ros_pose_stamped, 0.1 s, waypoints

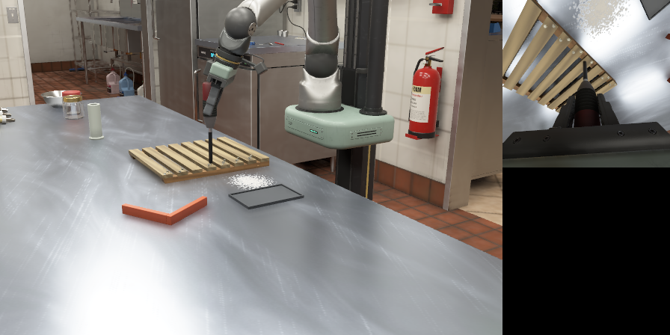R 565 260 174, 28 -21 -94, 62 78 1, 35. Base. Camera 1147 1540 455, -46 -84 -30, -88 48 0
pose: {position: {x: 0.5647, y: 0.2600, z: 0.1739}, orientation: {x: 0.325, y: 0.929, z: -0.055, w: 0.170}}
gripper: {position: 0.0352}
base: {forward: 0.0000, left: 0.0000, turn_left: 0.000}

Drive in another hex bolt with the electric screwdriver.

pose: {position: {x: 0.5646, y: 0.2600, z: 0.1708}, orientation: {x: 0.326, y: 0.929, z: -0.049, w: 0.170}}
gripper: {position: 0.0253}
base: {forward: 0.0000, left: -0.0007, turn_left: 0.000}
